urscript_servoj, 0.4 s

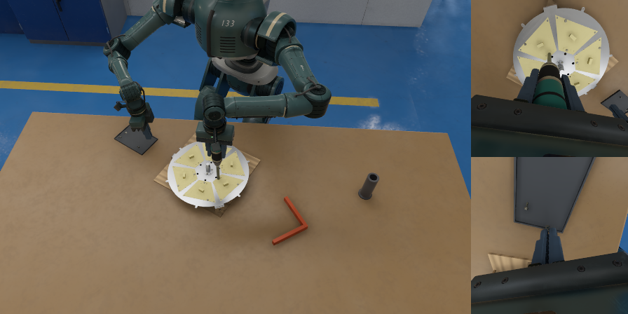R joints 55 30 -65 98 -113 92 121, 453 -89 45, 0 16 -99, -88 -46 -8, 2. L joints 92 52 -86 102 -88 95 74, 465 249 191, 0 0 -100, 42 -91 0, 36. Torso joints 346. Base. Camera 1065 728 1173, -50 -34 -80, -56 83 0
servoj([0.9677, 0.5265, -1.1260, 1.7088, -1.9785, 1.5979, 2.1163]) # right
rq_move(251) # right
servoj([1.6132, 0.9137, -1.5083, 1.7729, -1.5296, 1.6614, 1.2970]) # left
rq_move(172) # left
set_torso([0.346])
set_base([0.000, 0.000, 0.0000])

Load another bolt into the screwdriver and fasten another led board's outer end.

servoj([0.8738, 0.6656, -1.0754, 1.8652, -1.8328, 1.3951, 1.5289]) # right
rq_move(255) # right
servoj([1.6059, 0.9159, -1.5114, 1.7738, -1.5326, 1.6525, 1.2949]) # left
rq_move(203) # left
set_base([0.000, 0.000, 0.0005])
